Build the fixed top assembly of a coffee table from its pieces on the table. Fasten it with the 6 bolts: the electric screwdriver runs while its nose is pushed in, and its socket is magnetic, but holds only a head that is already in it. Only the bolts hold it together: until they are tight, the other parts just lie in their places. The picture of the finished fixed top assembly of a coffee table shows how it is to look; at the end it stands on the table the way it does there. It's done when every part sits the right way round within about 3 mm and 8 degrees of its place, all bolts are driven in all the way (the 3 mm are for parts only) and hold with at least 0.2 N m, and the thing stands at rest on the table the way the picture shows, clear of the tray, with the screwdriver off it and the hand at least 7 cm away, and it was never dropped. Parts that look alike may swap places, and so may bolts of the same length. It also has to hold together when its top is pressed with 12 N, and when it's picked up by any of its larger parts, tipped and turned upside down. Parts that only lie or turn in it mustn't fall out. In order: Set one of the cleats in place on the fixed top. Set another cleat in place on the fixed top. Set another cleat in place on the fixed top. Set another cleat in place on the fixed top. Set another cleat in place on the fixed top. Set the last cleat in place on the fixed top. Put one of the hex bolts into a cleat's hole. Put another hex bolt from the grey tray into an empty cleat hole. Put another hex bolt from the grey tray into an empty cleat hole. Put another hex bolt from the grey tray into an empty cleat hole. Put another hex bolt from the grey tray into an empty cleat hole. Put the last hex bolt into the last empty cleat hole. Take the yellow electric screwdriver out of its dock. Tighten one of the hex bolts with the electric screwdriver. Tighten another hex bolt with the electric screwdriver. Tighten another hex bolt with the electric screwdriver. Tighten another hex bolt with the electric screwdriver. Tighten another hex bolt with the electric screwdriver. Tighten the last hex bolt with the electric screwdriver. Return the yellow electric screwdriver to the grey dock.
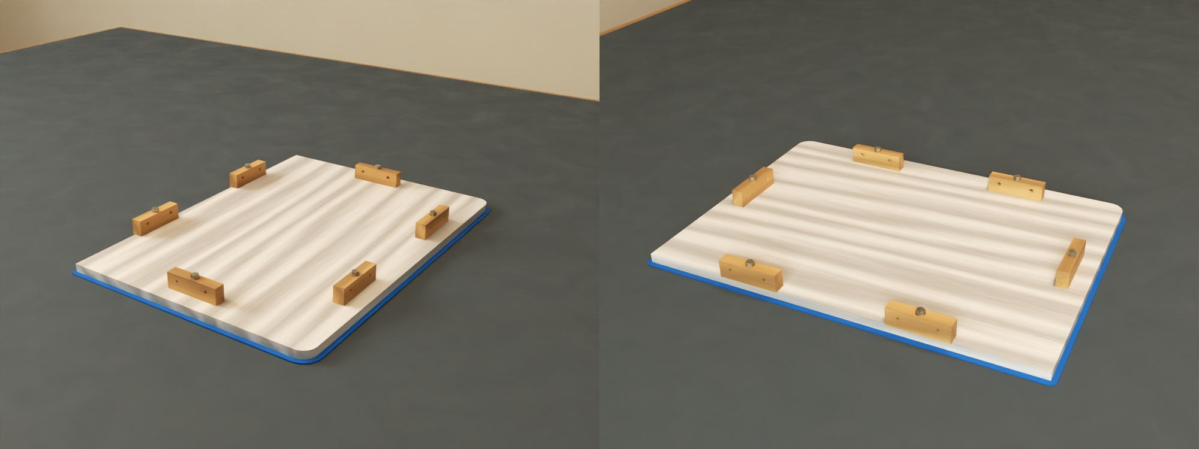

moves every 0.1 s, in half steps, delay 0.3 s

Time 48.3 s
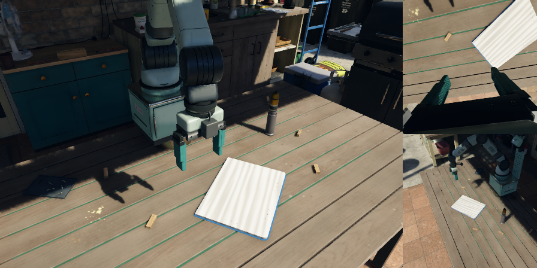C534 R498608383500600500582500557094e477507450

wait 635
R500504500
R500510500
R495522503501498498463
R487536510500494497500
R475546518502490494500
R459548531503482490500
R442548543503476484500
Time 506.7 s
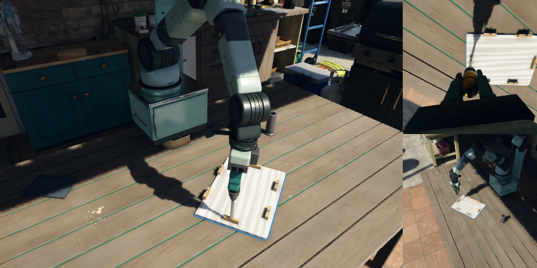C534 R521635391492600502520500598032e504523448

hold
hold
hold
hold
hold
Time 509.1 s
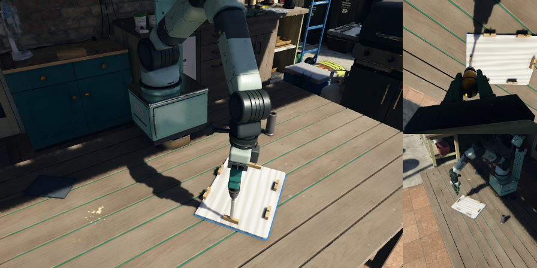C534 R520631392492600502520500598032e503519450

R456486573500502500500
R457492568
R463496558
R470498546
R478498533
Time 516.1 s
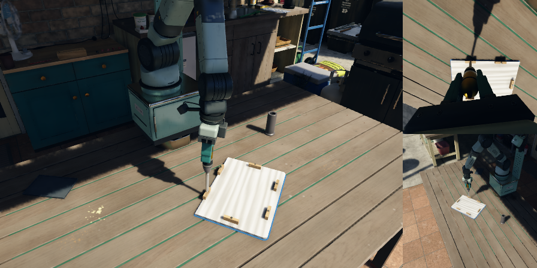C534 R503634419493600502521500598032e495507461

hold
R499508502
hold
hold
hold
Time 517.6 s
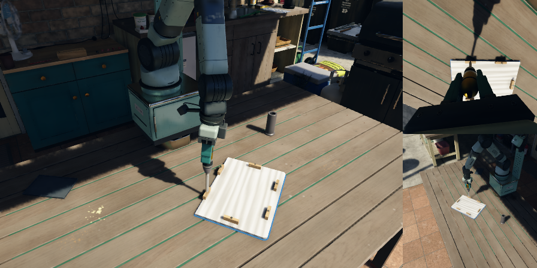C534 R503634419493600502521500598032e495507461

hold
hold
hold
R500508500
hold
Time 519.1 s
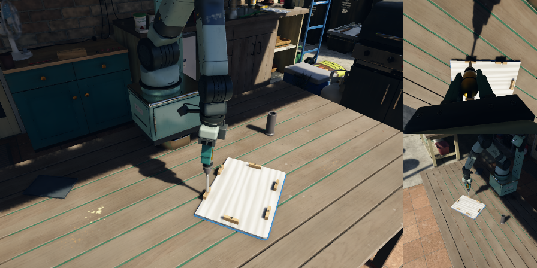C534 R503635419493600502521500598032e496508460

hold
hold
hold
hold
hold
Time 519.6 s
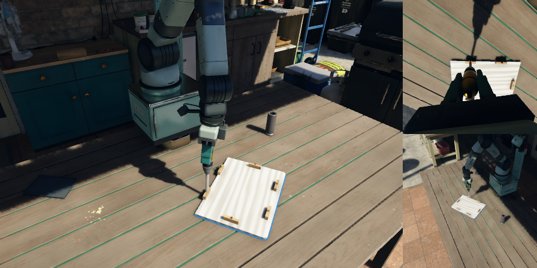C534 R503635419493600502521500598032e496508460

hold
hold
hold
hold
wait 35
R500504500
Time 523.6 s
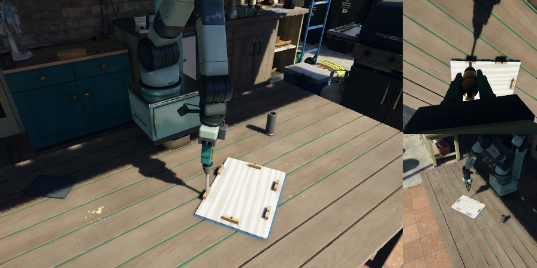C534 R503635419493600502521500598032e496508460

R500498500
R500484500
R500470500
R500458500
R500454500
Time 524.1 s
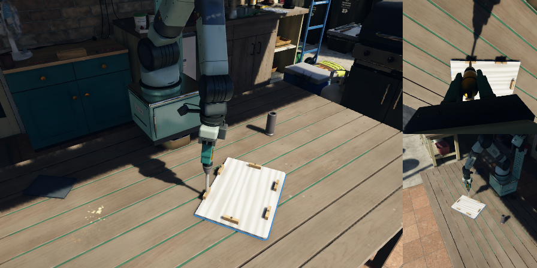C534 R503634419492600502521500598032e495507461

R500466500
R500490500
R500504500
hold
hold
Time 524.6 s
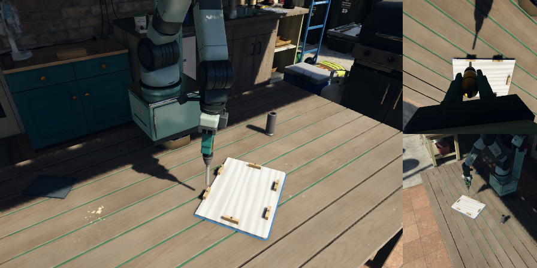C534 R503625419493600502521500598032e492503466

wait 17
R500502500
R500508500
R500514500
R500520500
R500520500
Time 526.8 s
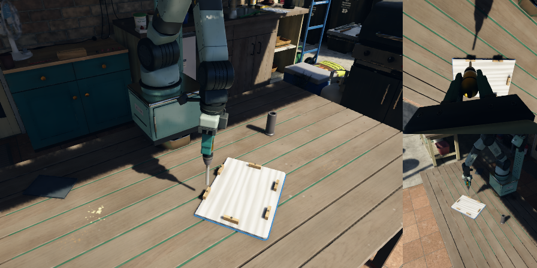C534 R503627419493600502521500598032e492504465

R500518500
R501512498
R500508500
R500504500
R500504500
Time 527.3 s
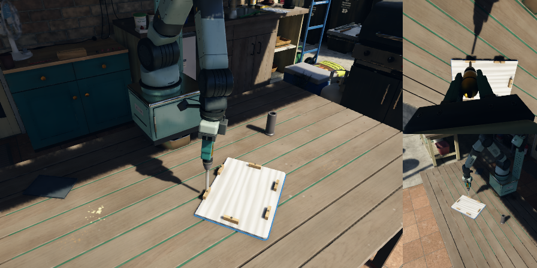C534 R503632419492600502521500598032e494506462

hold
R498502499
R498504499
R500506500
R500504500
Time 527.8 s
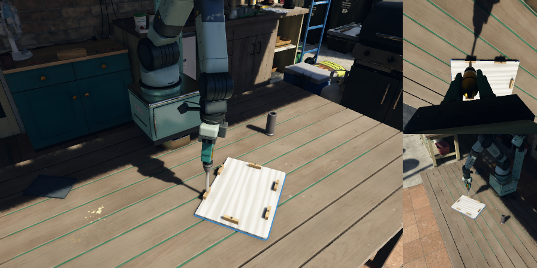C534 R503633419493600502521500598032e495507461

R500504500
hold
R500504500
hold
hold
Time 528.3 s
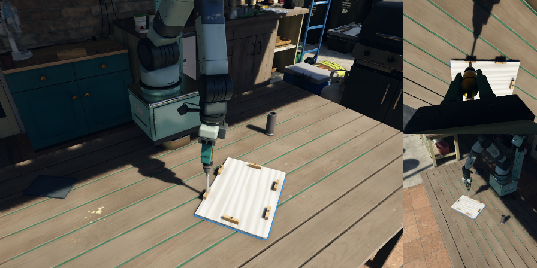C534 R503634418493600502521500598032e495507460

hold
hold
hold
hold
R500506500
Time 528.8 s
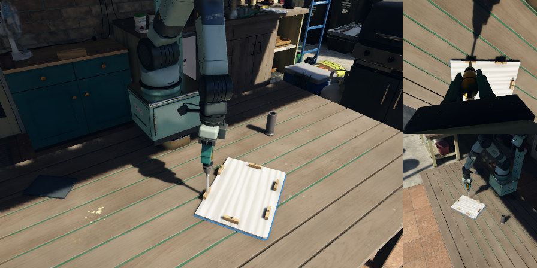C534 R503634418493600502521500598032e495507460

hold
R499506502
R499508502
hold
hold
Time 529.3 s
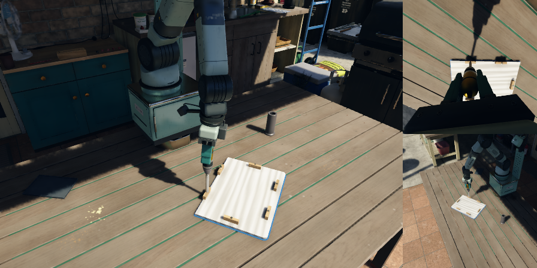C534 R503635418492600502520500598032e495508460

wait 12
R500504500
R500498500
R502492501
R503478503
R506464508
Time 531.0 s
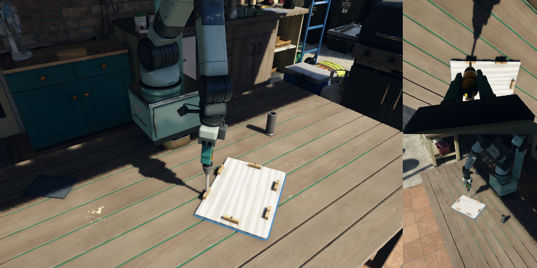C534 R503635418493600502521500598032e495507460

R514460527
R522468552
R530474571
R535482580
R536488576
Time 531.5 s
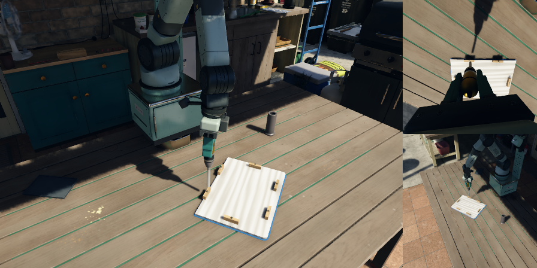C534 R505628423493600502521500598032e493502468

R533492571
R527494556
R521498543500500500500
R514500530
R508500519
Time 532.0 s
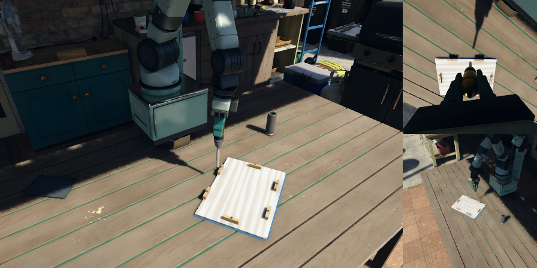C534 R513624443492600502521500598032e493498481

R504500508
hold
hold
hold
hold
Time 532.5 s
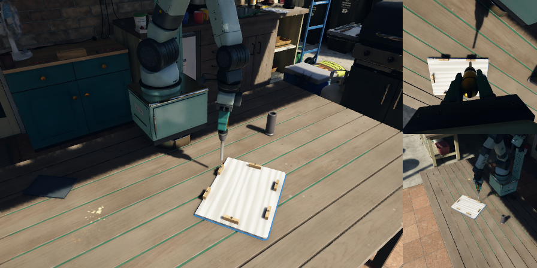C534 R516624449492600501521500598032e494497483

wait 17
R500502500
R500510500
R500518500
R500520500
R500518500
R500516500e517510496
